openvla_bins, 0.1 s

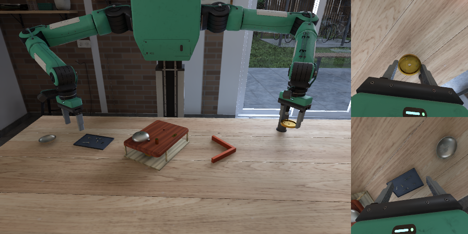R -426 30 944, 1 90 43, -81 -25 54, 91. L 471 20 926, 2 90 44, -53 -36 76, 63. Base. Camera 537, -1 -90 -43

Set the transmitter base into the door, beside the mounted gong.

113 128 131 128 138 133 211 113 127 128 128 115 122 122 128 128 128
